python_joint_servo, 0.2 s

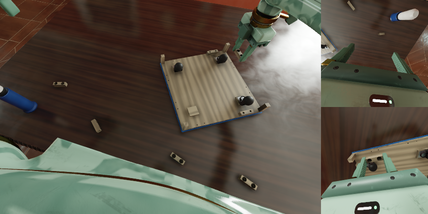R joints 100 14 -90 49 120 -104 -53, 672 -151 833, 1 0 -100, -86 -51 -1, 46. L joints 29 116 3 113 161 -118 62, 374 438 1066, 0 0 -100, 0 100 0, 110. Torso joints 210. Base. Camera 184 18 1221, 42 13 -90, 29 -96 0
right.servo_j([1.739, 0.248, -1.571, 0.849, 2.094, -1.815, -0.931])
right.gripper.move(0.046)
left.servo_j([0.508, 2.028, 0.049, 1.975, 2.806, -2.066, 1.083])
left.gripper.move(0.110)
torso.move(0.210)
base.move(0.000, 0.000, 0.000)

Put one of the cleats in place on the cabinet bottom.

right.servo_j([1.703, 0.232, -1.568, 0.814, 2.062, -1.786, -0.965])
right.gripper.move(0.036)
